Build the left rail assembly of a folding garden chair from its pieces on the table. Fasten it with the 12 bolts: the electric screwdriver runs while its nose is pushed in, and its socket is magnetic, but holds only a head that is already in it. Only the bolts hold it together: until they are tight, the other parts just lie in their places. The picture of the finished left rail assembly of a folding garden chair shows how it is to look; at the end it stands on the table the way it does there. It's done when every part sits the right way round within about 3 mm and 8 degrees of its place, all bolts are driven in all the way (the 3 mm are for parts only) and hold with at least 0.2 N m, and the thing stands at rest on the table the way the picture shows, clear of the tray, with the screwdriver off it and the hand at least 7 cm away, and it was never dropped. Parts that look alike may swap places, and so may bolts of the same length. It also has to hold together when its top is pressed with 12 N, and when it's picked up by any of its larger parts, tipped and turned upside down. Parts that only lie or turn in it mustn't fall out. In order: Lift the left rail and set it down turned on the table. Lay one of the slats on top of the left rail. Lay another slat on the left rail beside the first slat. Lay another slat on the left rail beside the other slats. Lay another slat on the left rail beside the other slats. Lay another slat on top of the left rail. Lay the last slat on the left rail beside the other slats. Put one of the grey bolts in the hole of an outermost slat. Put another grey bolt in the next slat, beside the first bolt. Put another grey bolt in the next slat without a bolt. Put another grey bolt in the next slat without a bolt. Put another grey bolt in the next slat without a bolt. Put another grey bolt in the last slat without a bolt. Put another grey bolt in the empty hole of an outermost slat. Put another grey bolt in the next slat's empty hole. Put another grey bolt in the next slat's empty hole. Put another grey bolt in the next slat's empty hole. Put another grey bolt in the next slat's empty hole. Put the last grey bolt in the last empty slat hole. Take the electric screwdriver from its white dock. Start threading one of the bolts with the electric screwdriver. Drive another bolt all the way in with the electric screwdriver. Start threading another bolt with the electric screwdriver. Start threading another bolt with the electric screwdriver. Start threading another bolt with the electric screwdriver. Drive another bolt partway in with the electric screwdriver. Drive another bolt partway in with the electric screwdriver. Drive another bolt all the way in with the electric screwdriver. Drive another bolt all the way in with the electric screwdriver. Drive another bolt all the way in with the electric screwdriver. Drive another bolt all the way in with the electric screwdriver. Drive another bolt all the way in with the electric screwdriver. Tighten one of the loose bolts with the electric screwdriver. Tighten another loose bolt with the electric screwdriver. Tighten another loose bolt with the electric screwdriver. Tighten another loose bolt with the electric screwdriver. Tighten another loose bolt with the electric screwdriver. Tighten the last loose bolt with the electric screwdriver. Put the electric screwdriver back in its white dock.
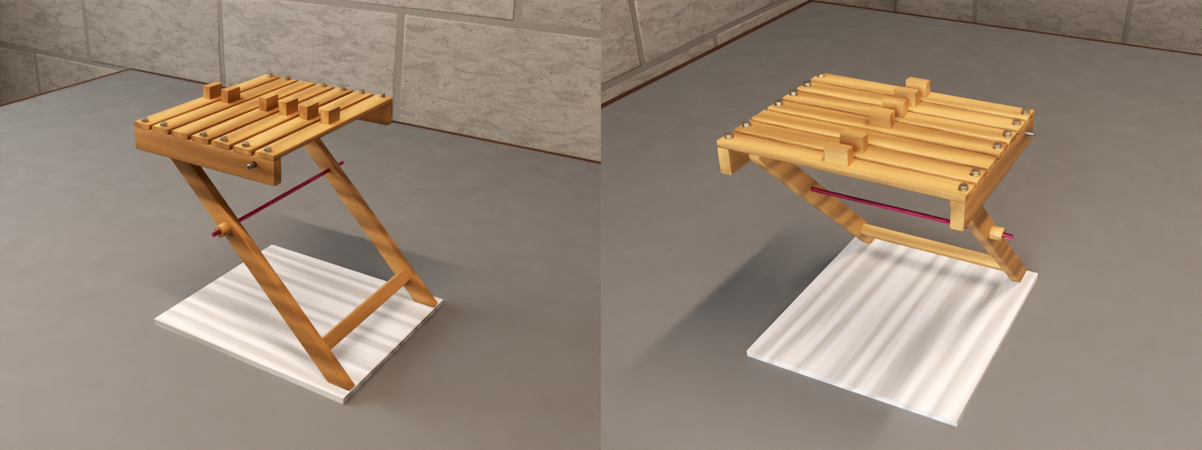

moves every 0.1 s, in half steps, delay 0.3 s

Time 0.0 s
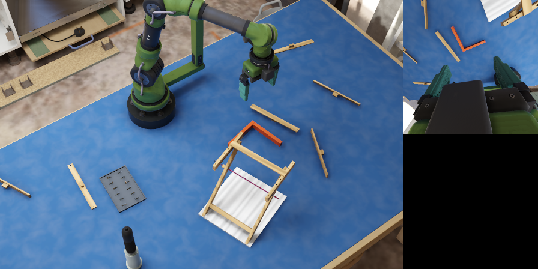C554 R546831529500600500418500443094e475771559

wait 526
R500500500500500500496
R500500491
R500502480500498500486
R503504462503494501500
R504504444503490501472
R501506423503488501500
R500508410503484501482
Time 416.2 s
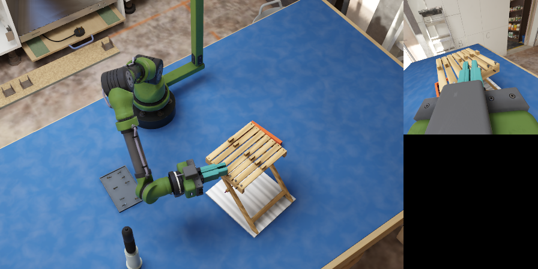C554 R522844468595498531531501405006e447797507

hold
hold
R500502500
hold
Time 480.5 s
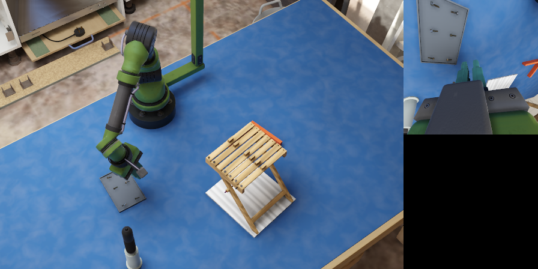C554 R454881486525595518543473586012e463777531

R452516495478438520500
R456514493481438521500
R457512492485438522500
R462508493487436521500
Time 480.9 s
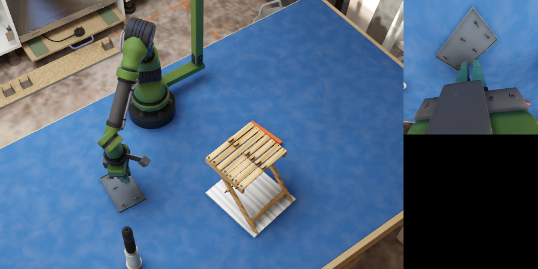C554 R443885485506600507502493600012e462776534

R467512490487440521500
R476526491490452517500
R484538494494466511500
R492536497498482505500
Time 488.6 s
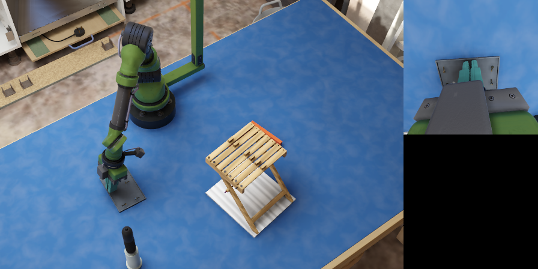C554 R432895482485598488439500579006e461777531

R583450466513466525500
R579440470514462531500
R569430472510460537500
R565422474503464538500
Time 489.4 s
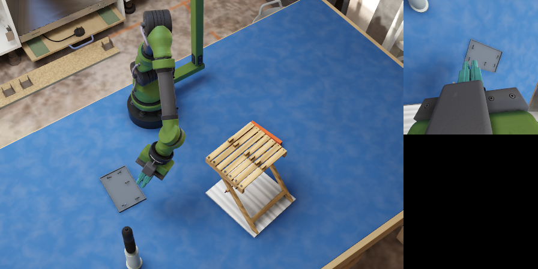C554 R460868471454588486418464545006e474774541

R581430491481490517500
R583436496478494510500
R589442503475496507500
R591446508473498503500
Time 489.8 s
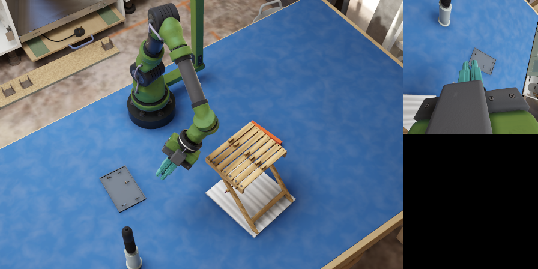C554 R476851467441576472421453539006e478774546

R595454513471498499500
R599460516471500498500
R598466520468500497500
R600472524465498495500
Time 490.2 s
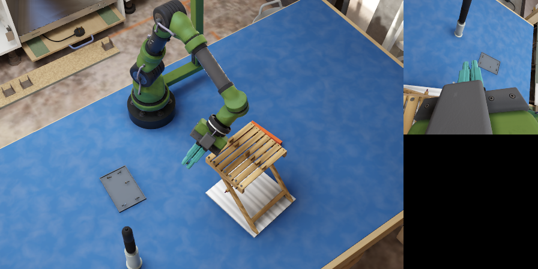C554 R495838468439567457421458546006e482774549

R602478528465496494500
R602486530463496494500
R603494527460494498500
R603502527458490499500
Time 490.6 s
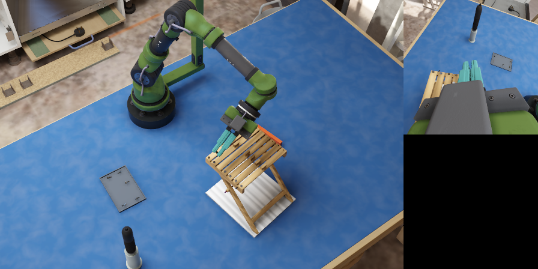C554 R517831473442556441420473553006e490776552

R603508525455486502500
R601516526454482505500
R601524530453478507500e570556526
R592530530456476508500
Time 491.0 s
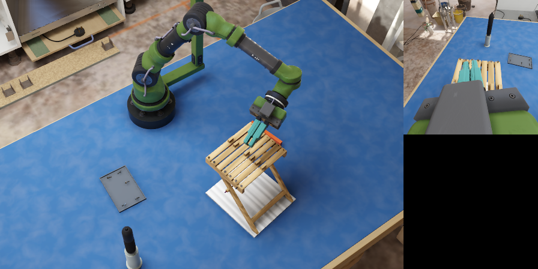C554 R539830479446537424417491555006e502782555

R574538524465478509500
R551538517476484506500e538544507
R526532509
R505522502498498501500
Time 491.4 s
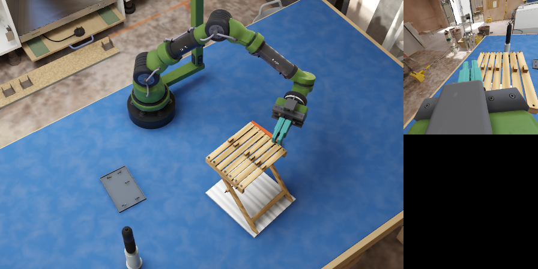C554 R559836485458506409409503542006e517794561

hold
R500504500500500500500
hold
hold
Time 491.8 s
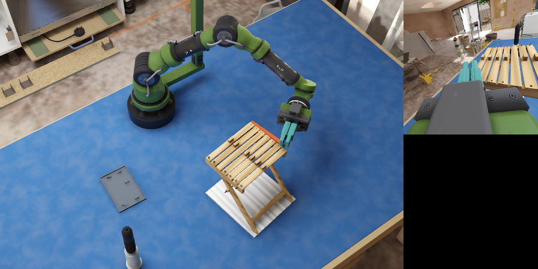C554 R564842487463499407407504537006e523801562

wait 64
R501502497
R503504497
R501506497
R500506500
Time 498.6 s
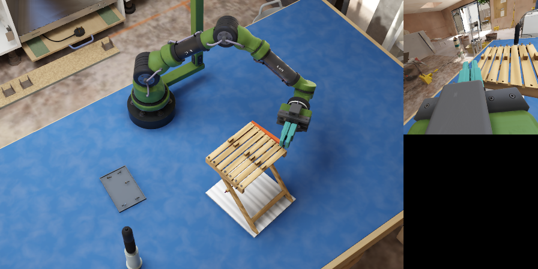C554 R564842487463499407407504537006e523801562

hold
R501504502
hold
R500502500
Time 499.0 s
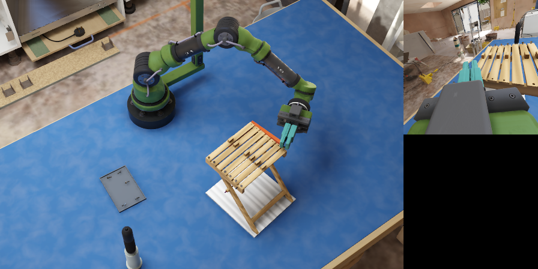C554 R564843486463499407407504537006e524802561

hold
R500502500
hold
hold
hold
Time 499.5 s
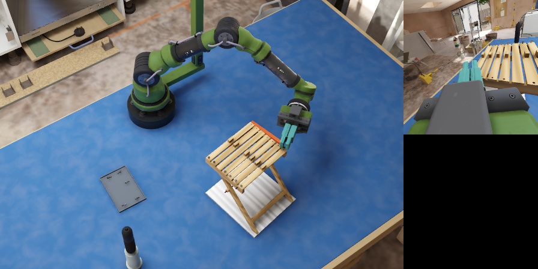C554 R564844487463499407407504537006e524802561

hold
R500502500
hold
hold
hold
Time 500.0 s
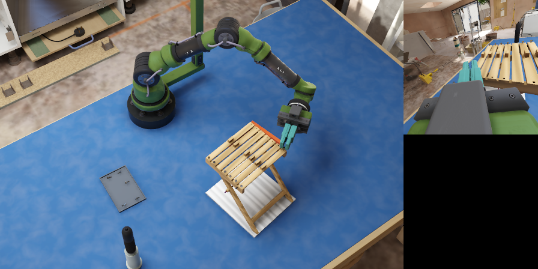C554 R564844487463499407407504537006e524802561

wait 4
R500502500
hold
R500504500
R501504497
hold
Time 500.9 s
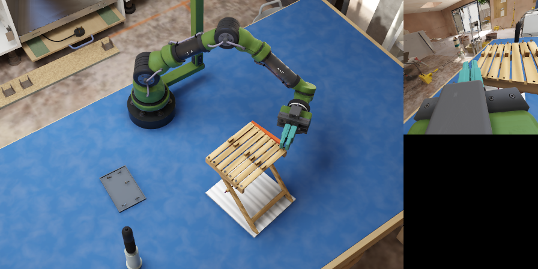C554 R564844487463499407407504537006e524803561

R500502500
R500502500
R500502500
R500502500
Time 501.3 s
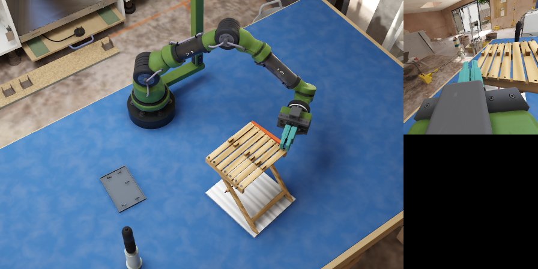C554 R564845486463499407407504537006e524803561

hold
R500502500
R500502500
hold
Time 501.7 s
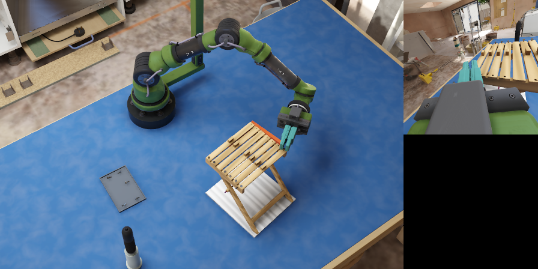C554 R564845486463499407407504537006e525803561

hold
hold
hold
hold
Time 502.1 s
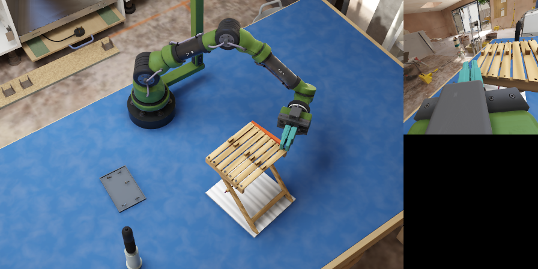C554 R564846486463499407407504537006e525803561

hold
hold
hold
hold
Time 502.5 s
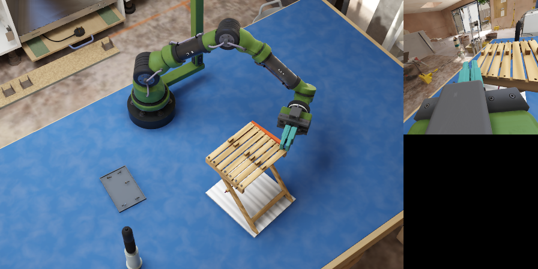C554 R564846486463499407407504537006e525803561

hold
R500502500500500500515
R500502500500500500506
hold
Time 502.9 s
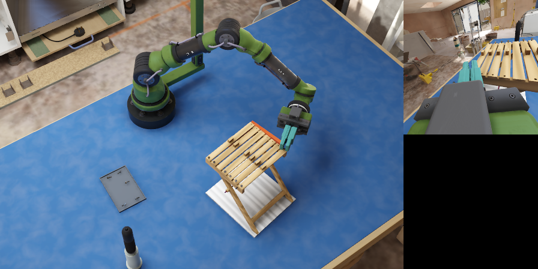C554 R564846486463499407407504537006e525803561

hold
hold
hold
hold
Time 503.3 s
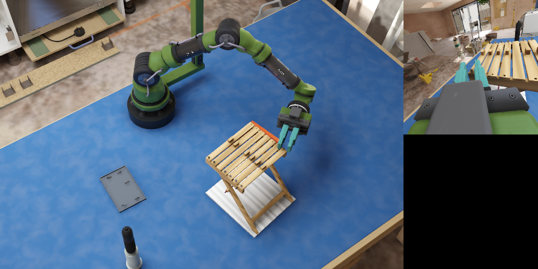C554 R564846486463499407407504537021e525804561

hold
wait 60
R502494506
R503484512502500499500
R490470513509506496500
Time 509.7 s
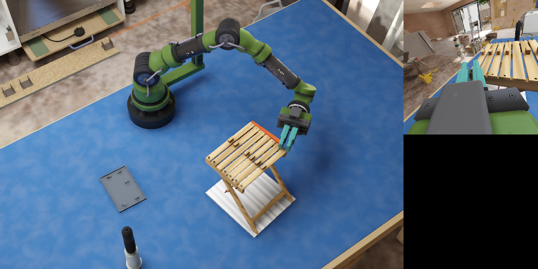C554 R564846486463499407407504537012e525804561

R471458508519512494500
R444456492531520491500e452444475
R421464473538524488500
R408474464543524488500
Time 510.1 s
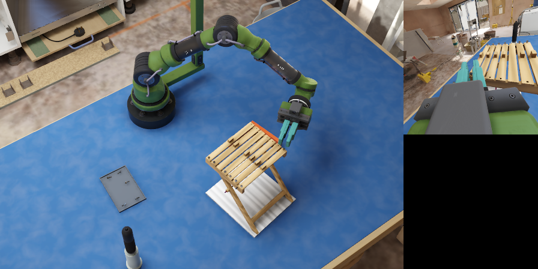C554 R563841489460504408408504540012e523801562

R404480465545520489500
R402486466544518492500
R404492470541514495500
R402500471540510496500
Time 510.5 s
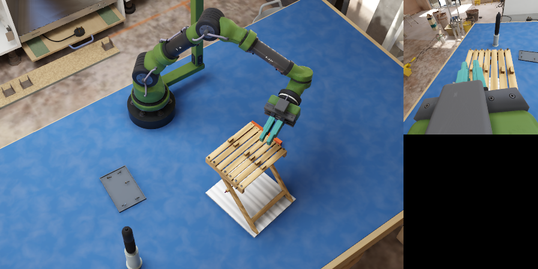C554 R546834483448532421416497554012e511789556

R400506471538508497500
R398514472536508497500
R399522474535506500500
R401528478534504498500
